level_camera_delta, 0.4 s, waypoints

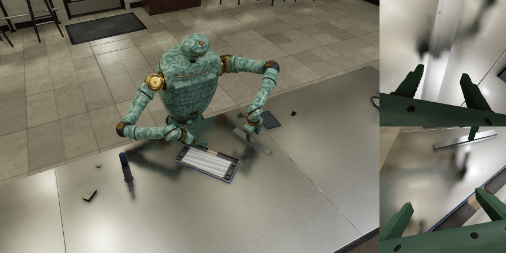R 32 1129 1106, 74 58 34, 50 -14 -85, 110. L 337 1152 1142, 12 99 11, 74 -16 66, 65. Base. Camera 1192, -2 68 73, 100 2 0

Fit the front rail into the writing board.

L514502471500500500479
